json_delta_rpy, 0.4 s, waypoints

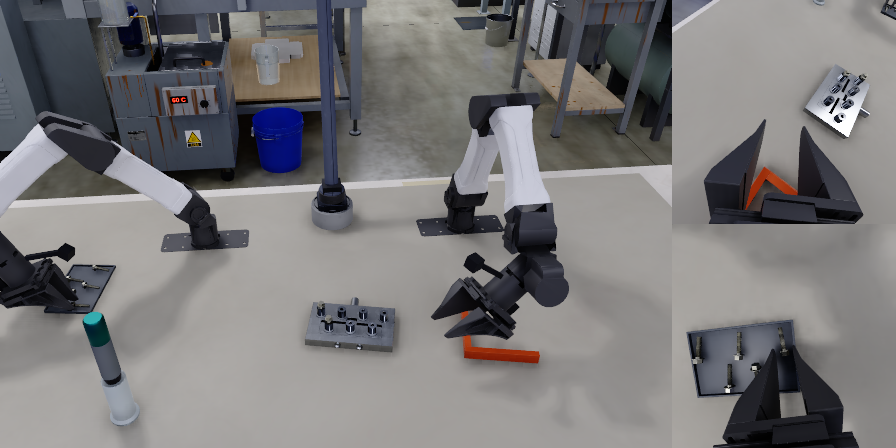R 266 -547 22, 1 38 -92, 100 -5 -1, 23. L 466 160 90, 21 -73 -64, -96 -26 -1, 45. Camera 1211 -80 847, -81 6 -58, 8 100 -1

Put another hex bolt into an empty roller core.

{"right": {"position": {"x": 0.9, "y": -0.1, "z": -1.2}, "rotation": {"roll": 0.0, "pitch": -0.3, "yaw": -0.1}, "grip": 0.23}, "left": {"position": {"x": -0.1, "y": 0.1, "z": -0.2}}}
